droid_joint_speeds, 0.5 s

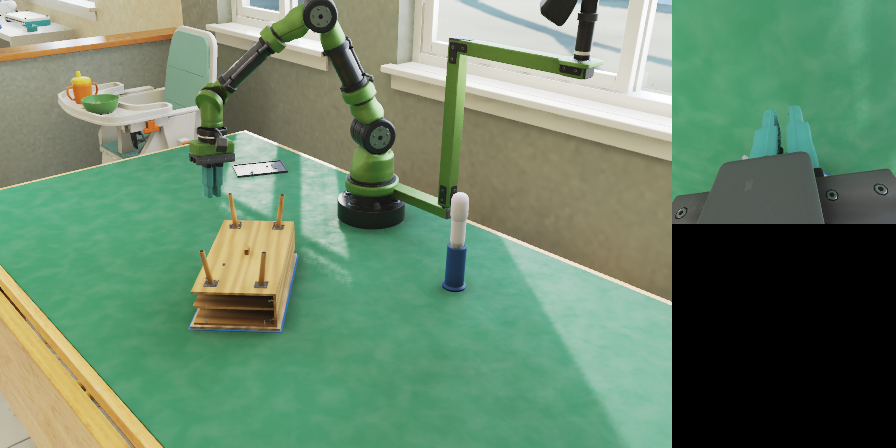R joints 20 20 -17 114 2 52 37, 333 -199 93, 11 5 -99, -99 12 -10, 11. Camera 1105 1139 717, -59 -68 -42, -76 66 0

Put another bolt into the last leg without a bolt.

[0.21, 0.01, -0.30, 0.11, 0.45, 0.03, 0.68, 0.88]
